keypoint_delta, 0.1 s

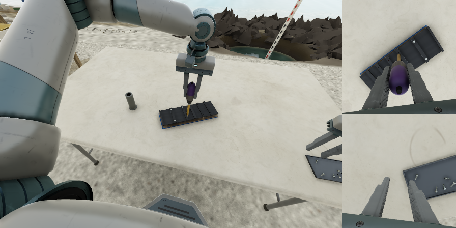R 588 502 224, -5 100 2, 79 5 -61, 40. L 84 383 431, 0 100 1, -97 0 23, 33. Base. Head 14 50. Camera 1331, 0 77 64, 100 0 0

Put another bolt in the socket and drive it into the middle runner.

R518520481517504501509498491 L500499500532501493468501508 B500500500 E499500
